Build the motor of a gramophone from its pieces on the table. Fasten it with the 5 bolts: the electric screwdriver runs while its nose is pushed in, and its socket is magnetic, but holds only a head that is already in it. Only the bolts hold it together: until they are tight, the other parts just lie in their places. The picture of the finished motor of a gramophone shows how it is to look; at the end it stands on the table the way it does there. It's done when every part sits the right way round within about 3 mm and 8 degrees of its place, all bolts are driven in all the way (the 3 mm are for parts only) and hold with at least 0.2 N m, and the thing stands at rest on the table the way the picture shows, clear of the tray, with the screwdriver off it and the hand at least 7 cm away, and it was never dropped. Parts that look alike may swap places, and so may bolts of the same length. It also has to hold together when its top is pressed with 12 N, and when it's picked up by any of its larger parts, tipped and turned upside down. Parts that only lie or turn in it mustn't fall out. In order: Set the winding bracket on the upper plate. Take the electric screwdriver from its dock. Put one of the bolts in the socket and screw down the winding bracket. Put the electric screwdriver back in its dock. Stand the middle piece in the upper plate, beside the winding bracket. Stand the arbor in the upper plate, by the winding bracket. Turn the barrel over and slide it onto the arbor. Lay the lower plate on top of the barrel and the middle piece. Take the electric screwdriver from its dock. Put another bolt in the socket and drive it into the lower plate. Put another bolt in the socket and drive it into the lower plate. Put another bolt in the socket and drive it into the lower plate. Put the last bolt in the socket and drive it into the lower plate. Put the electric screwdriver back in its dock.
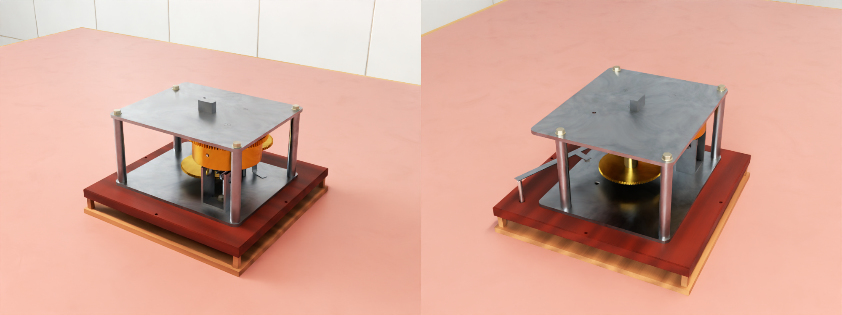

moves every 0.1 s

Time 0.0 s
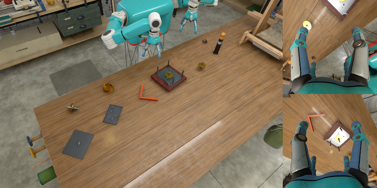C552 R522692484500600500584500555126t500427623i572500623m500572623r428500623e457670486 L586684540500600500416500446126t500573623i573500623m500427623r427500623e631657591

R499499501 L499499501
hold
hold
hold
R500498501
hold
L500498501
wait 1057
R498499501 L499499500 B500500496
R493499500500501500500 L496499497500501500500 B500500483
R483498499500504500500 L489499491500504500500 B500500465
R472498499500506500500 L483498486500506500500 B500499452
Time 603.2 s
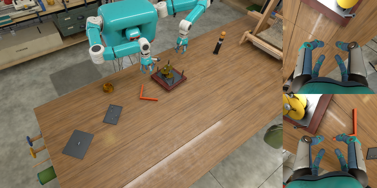C552 R516732481516598492411511457044t500471623i529500623m500529623r471500623e436686469 L580731535501600499408501461043t500528623i529500623m500471623r471500623e619661594

L499499500
hold
R502499501 L501499502
R502499500500499500500 L502499502500499500500
hold
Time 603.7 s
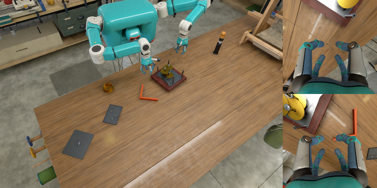C552 R516732481516598492411511457044t500471623i529500623m500529623r471500623e436686470 L580731535501600499408501461043t500528623i529500623m500471623r471500623e619661595

hold
L499499500
R499499500500501500500
L499499499500501500500
hold
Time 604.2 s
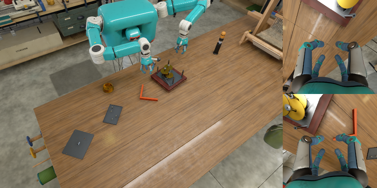C552 R516732481516598492410512457044t500471623i529500623m500529623r471500623e437686469 L580731535501600499408501461043t500528623i529500623m500471623r471500623e619661595

R499499500
hold
hold
hold
hold
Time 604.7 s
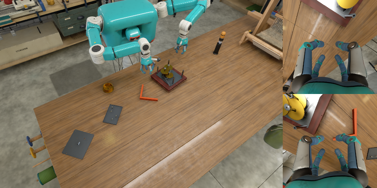C552 R516732481516598492410511457044t500471623i529500623m500529623r471500623e437686469 L580731535501600499408501461043t500528623i529500623m500471623r471500623e619661594

hold
hold
R499498501
hold
hold
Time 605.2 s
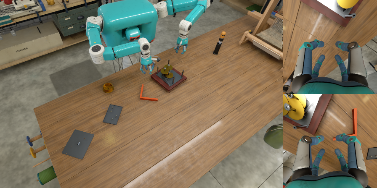C552 R516732481516598492410511457044t500471623i529500623m500529623r471500623e436686469 L580731535501600499408501461043t500528623i529500623m500471623r471500623e619661594

hold
hold
hold
hold
hold
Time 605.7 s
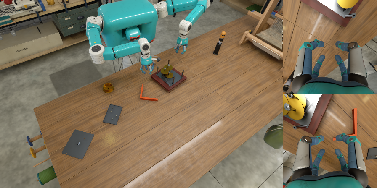C552 R516732481516598492410511457044t500471623i529500623m500529623r471500623e436686469 L580731535501600499408501461043t500528623i529500623m500471623r471500623e619661594

hold
hold
hold
hold
hold
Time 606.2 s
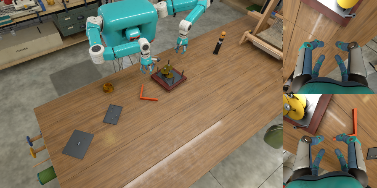C552 R516732481516598492410511457044t500471623i529500623m500529623r471500623e436686469 L580731535501600499408501461043t500528623i529500623m500471623r471500623e619661594

hold
hold
hold
hold
hold
hold
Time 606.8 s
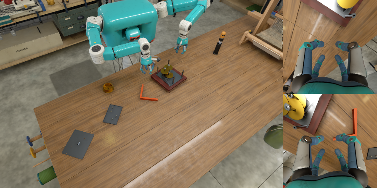C552 R516732481516598492410511457044t500471623i529500623m500529623r471500623e436686469 L580731535501600499408501461043t500528623i529500623m500471623r471500623e619661594

hold
hold
hold
hold
hold
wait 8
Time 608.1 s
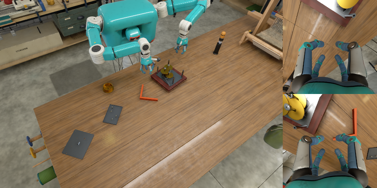C552 R516732481516598492410511457044t500471623i529500623m500529623r471500623e436686469 L580731535501600499408501461043t500528623i529500623m500471623r471500623e619661594

hold
hold
hold
hold
hold
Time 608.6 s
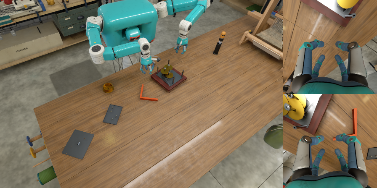C552 R516732481516598492410511457044t500471623i529500623m500529623r471500623e436686469 L580731535501600499408501461043t500528623i529500623m500471623r471500623e619661594

hold
hold
hold
hold
hold
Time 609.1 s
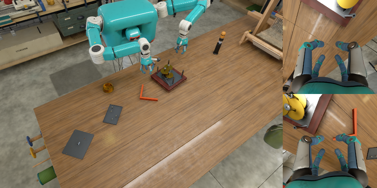C552 R516732481516598492410511457044t500471623i529500623m500529623r471500623e436686469 L580731535501600499408501461043t500528623i529500623m500471623r471500623e619661594

hold
hold
hold
hold
R494498500t500498500i502500500m500502500r498500500
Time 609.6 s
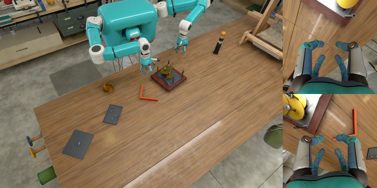C552 R516732481516598492410511457044t500471623i529500623m500529623r471500623e436686469 L580731535501600499408501461043t500528623i529500623m500471623r471500623e619661594

R484498499500500501500
R471499496501500502500t500494500i506500500m500506500r494500500 L499498500
R459500494501500503500
R451504493502500503500t500493500i507500500m500507500r493500500
R448510493502500503500t500494500i506500500m500506500r494500500
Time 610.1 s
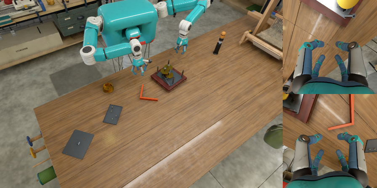C552 R498733478513599494410509457056t500465623i535500623m500535623r465500623e420686467 L580731535501600499408501461043t500528623i529500623m500471623r471500623e619661594

R448515493501500503500t500494500i507500500m500507500r493500500
R450517493501500504500t500494500i507500500m500507500r493500500
R450518493502500504500t500494500i507500500m500507500r493500500
R450519493502500504500t500493500i508500500m500508500r492500500
R449517494501500504500t500494500r493500500
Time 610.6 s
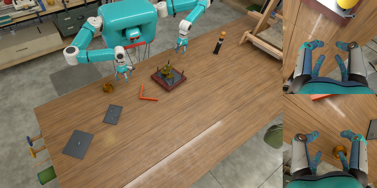C552 R470744474507600497410505457076t500456623i544500624m500544624r456500623e394689471 L580731535501600499408501461043t500528623i529500623m500471623r471500623e619661594

R450515495501500503500t500492500i508500500m500508500r492500500
R452514496502500503500t500493500i507500500m500507500r493500500
R455514497502500504500t500492500i508500500m500508500r492500500
R463512498501500503500t500494500i507500500m500507500r493500500
R474508498
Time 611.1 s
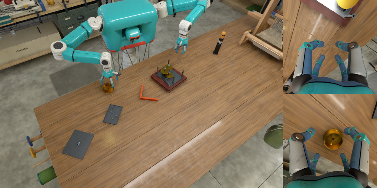C552 R444752472501600499410500457097t500445623i555500624m500555624r445500623e373687480 L580731535501600499408501461043t500528623i529500623m500471623r471500623e619661594

R485503498500500501500t500498500
R494500499
hold
hold
hold
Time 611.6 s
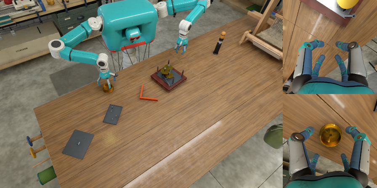C552 R441754472500600499410500457101t500443623i557500624m500557624r443500623e370686482 L580731535501600499408501461043t500528623i529500623m500471623r471500623e619661594

hold
hold
hold
hold
hold
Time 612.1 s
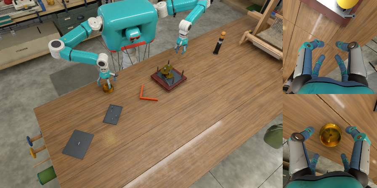C552 R441754472500600499410499457101t500443623i557500624m500557624r443500623e370686482 L580731535501600499408501461043t500528623i529500623m500471623r471500623e619661594

hold
hold
hold
hold
hold
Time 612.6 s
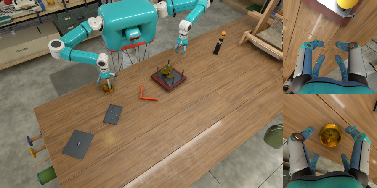C552 R441754472500600499410500457101t500443623i557500624m500557624r443500623e370686482 L580731535501600499408501461043t500528623i529500623m500471623r471500623e619661594

hold
hold
hold
hold
hold
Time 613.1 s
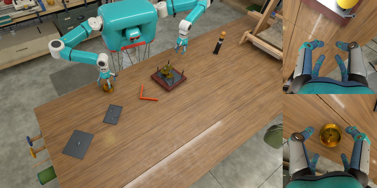C552 R441754472500600499410500457101t500443623i557500624m500557624r443500623e370686482 L580731535501600499408501461043t500528623i529500623m500471623r471500623e619661594

hold
hold
hold
hold
hold
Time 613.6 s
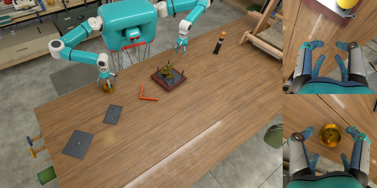C552 R441754472500600499410500457101t500443623i557500624m500557624r443500623e370686482 L580731535501600499408501461043t500528623i529500623m500471623r471500623e619661594

hold
hold
hold
hold
hold
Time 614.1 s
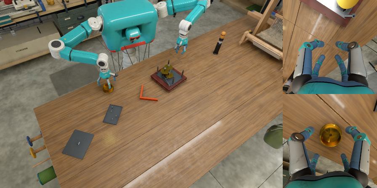C552 R441754472500600499410499457101t500443623i557500624m500557624r443500623e370686482 L580731535501600499408501461043t500528623i529500623m500471623r471500623e619661594

hold
hold
hold
hold
hold
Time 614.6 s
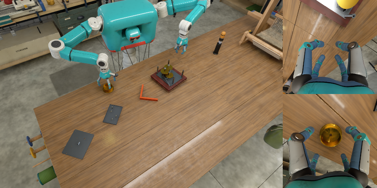C552 R441754472500600499410499457101t500443623i557500624m500557624r443500623e370686482 L580731535501600499408501461043t500528623i529500623m500471623r471500623e619661594

hold
hold
hold
hold
hold
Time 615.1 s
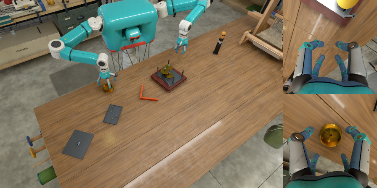C552 R441754472500600499410500457101t500443623i557500624m500557624r443500623e370686482 L580731535501600499408501461043t500528623i529500623m500471623r471500623e619661594

hold
hold
hold
hold
hold
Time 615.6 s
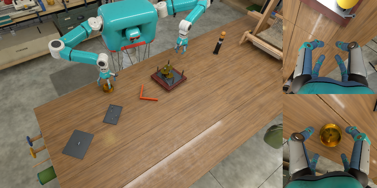C552 R441754472500600499410500457101t500443623i557500624m500557624r443500623e370686482 L580731535501600499408501461043t500528623i529500623m500471623r471500623e619661594

hold
hold
hold
hold
hold
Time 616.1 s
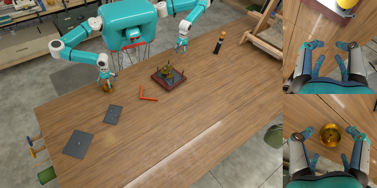C552 R441754472500600499410499457101t500443623i557500624m500557624r443500623e370686482 L580731535501600499408501461043t500528623i529500623m500471623r471500623e619661594

hold
hold
hold
hold
R500501500
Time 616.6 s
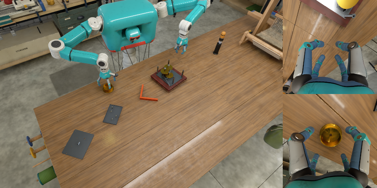C552 R441754472500600499410499457101t500443623i557500624m500557624r443500623e370686482 L580731535501600499408501461043t500528623i529500623m500471623r471500623e619661594

R498509499501500500500
R497516498
R499521499
R500521500
R500515500
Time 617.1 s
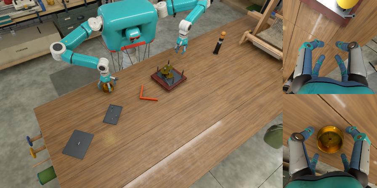C552 R440763471500600500409500457101t500443623i557500624m500557624r443500623e371692482 L580731535501600499408501462043t500528623i529500623m500471623r471500623e619661594

R500508500
hold
hold
hold
hold
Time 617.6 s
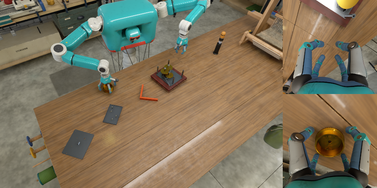C552 R440766471500600500410500457101t500443623i557500624m500557624r443500623e371693482 L580731535501600499408501461043t500528623i529500623m500471623r471500623e619661594

hold
hold
hold
hold
hold
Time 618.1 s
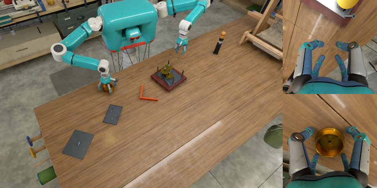C552 R440766471500600500410500457101t500443623i557500624m500557624r443500623e371693482 L580731535501600499408501462043t500528623i529500623m500471623r471500623e619661594

hold
hold
hold
hold
Rt500506500i498500500m500497500r503500500
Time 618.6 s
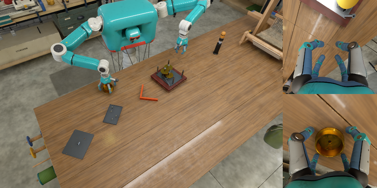C552 R440766471500600500410500457101t500443623i557500624m500557624r443500623e371693482 L580731535501600499408501462043t500528623i529500623m500471623r471500623e619661594

Rt500514500i490500500m500490500r511500500
Rt500512500m500489500r511500500
Ri490500500m500489500r511500500
Rt500503500i489500500m500489500r511500500
Rt500502500i489500500m500490500r506500500
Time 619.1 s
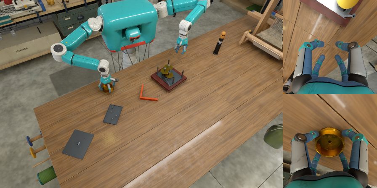C552 R440766471500600500410500457076t500456623i546500624m500545624r456500623e371693482 L580731535501600499408501462043t500528623i529500623m500471623r471500623e619661594

Rt500504500i495500500m500495500r505500500
Rt500504500i499500500m500500499r500500499
Rt500505499i500500499
Rt500508498i486500497m500486497r513500497
Rt500516496i473500492m500472492r527500493
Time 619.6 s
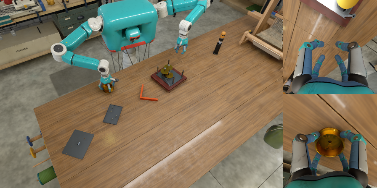C552 R440766471500600500410500457069t500459623i541500623m500542623r458500623e371693482 L580731535501600499408501462043t500528623i529500623m500471623r471500623e619661594

Rt500523493i464500487m500463487r536500488
Rt500523493
Ri466500488m500466488r533500489
Rt500522494i467500489m500467489
Rt500521494i468500489m500468489r532500490
Ri469501489r531501490
Ri469501489m500469489
Rt500520495m500469490
Ri469501490r531501491
Ri469501490r530501491
Ri469501490r530501491
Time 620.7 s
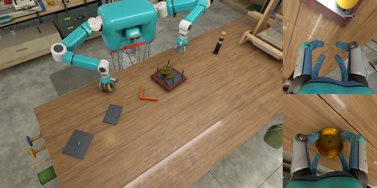C552 R440766471500600500410500457067t500460623i540500623m500540623r460500623e371693482 L580731535501600499408501462043t500528623i529500623m500471623r471500623e619661594

Ri469501490r530501491
Ri469501490r530501491
Ri470501490r530501491
Ri470501490r530501491
R500496501i470501490r530501491
R500488501i470501490r530501491
R500477501i470501490r530501491e499485499
R499465501i470501490r530501491
R499461501i470501490r530501491
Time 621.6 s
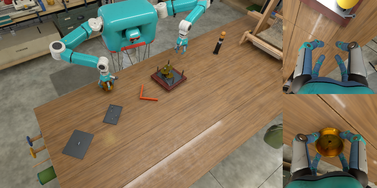C552 R440760471500600500409500457067t500460623i540500623m500540623r460500623e370688482 L580731535501600499408501462043t500528623i529500623m500471623r471500623e619662594

R500467500i470501490r530501491
R500478500i470502490r530502491
R500487500i470502490r530502491
Ri470502490r530502491
Ri470502490r530502491
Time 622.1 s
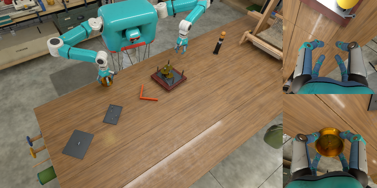C552 R440748471500600500410500457067t500460623i540500623m500540623r460500623e369683483 L580731535501600499408501462043t500528623i529500623m500471623r471500623e619662594

Ri470502490r530502491
Ri470502490r530502491
Ri470502490r530502491
Ri470502490r530502491
Ri470502490r530502491
Ri470502490r530502491
Ri470502490r530502491
Ri470502490r530502491
Ri470502490r530502491
Ri470502490r530502491
Ri470502490r530502491
Ri470502490r530502491
Ri470503490r530503491
Ri470503490r530503491
Ri470503490r530503491
Ri470503490r530503491
Ri470503490r530503491
Ri470503490r530503491
Ri470503490r530503491
Ri470503490r530503491
Ri470503490r530503491
Ri470503490r530503491
Ri470503490r530503491
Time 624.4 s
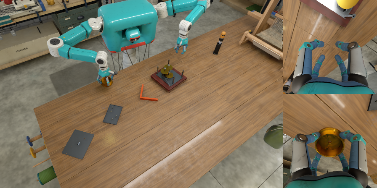C552 R440748471500600500410500457067t500460623i540500623m500540623r460500623e369683483 L580731535501600499408501462043t500528623i529500623m500471623r471500623e619662594

Ri470503490r530503491
Ri470503490r530503491
Ri470503490r530503491
Ri470503490r530503491
Ri470503490r530503491
Ri470504490r530504491
Ri470504490r530504491
Ri470504490r530504491
Ri470504490r530504491
Ri470504490r530504491
Ri470504490r530504491
Ri470504490r530504491
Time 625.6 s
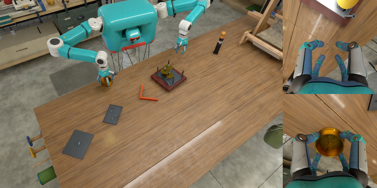C552 R440748471500600500410500457067t500460623i540500623m500540623r460500623e369683483 L580731535501600499408501462043t500528623i529500623m500471623r471500623e619662594

Ri470504490r530504491
Ri470504490r530504491
Ri470504490r530504491
Ri470504490r530504491
Ri470504490r530504491
Ri470504490r530504491
Ri470504490r530504491
Ri470504490r530504491
Ri470504490r530504491
Ri470504490r530504491
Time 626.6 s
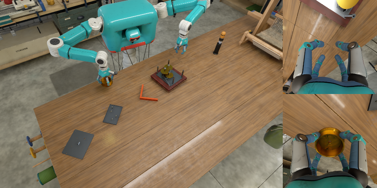C552 R440748471500600500410500457067t500460623i540500623m500540623r460500623e369683483 L580731535501600499408501462043t500528623i529500623m500471623r471500623e619662594

Ri470504490r530504491
Ri470504490r530504491
Ri470504490r530504491
Ri470504490r530504491
Ri470504490r530504491
Ri470504490r530504491
Rt500519495i470504490r530504491
Ri470504490r530504491
Ri469504490r530504491
Ri469504489m500468489r530504490
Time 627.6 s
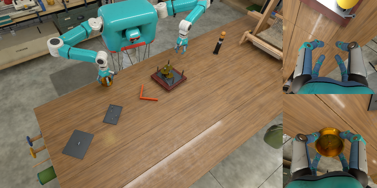C552 R440748471500600500410500457067t500460623i540500623m500540623r460500623e369683483 L580731535501600499408501462043t500528623i529500623m500471623r471500623e619662594

Ri469504489r530505490
Ri469505490r530505491
Ri469505490r530505491
Ri469505490r530505491
Ri469505490r530505491
Ri469505490r530505491
Ri469505490r530505491
Ri469505490r530505491
Ri469505490r530505491
Ri469505490r530505491
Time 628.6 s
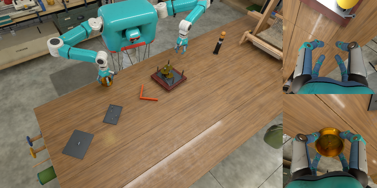C552 R440748471500600500410500457067t500460623i540500623m500540623r460500623e369683483 L580731535501600499408501462043t500528623i529500623m500471623r471500623e619662594

Ri469505490r530505491
Ri469505490r530505491
Ri469505490r530505491
Ri469505490r530505491
Ri469505490r530505491
Ri469505490r530505491
Ri469505490r530505491
Ri469505489r530505490
Ri469505489r530505490
Ri469505489r530505490
Ri469505489r530505490
Ri469505489r530505490
Ri469505489r530505490
Ri469505489r530505490
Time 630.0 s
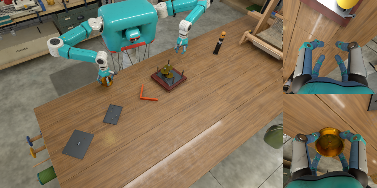C552 R440748471500600500410500457067t500460623i540500623m500540623r460500623e369683483 L580731535501600499408501462043t500528623i529500623m500471623r471500623e619662594

Ri469505489r530505490
Ri469505489r530505490
Ri469505489r530505490
Ri469505489r530505490
Ri469505489r530505490
Ri469505489r530505490
Ri469505489r530505490
Ri469505489r530505490
Ri469505489r530505490
Ri469505489r530505490
Ri469505489r530505490
Ri469505489r530505490
Ri469505489r530506490
Ri469506489r530506490
Ri469506489r530506490
Ri469506489r530506490
Ri469506489r530506490
Ri469506489r530506490
